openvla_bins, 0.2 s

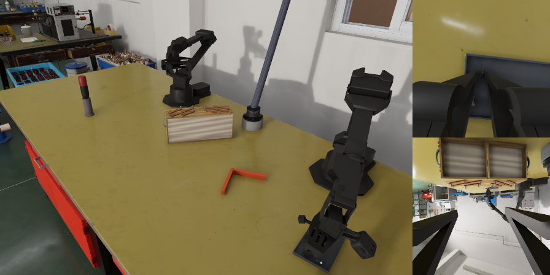R -111 -285 1367, 32 73 -60, 94 -15 32, 66. L 270 297 781, -17 78 60, 59 -41 70, 11. Camera 664, 1 -86 -50

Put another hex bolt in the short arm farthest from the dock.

128 128 128 128 128 128 255 127 128 128 127 128 129 42
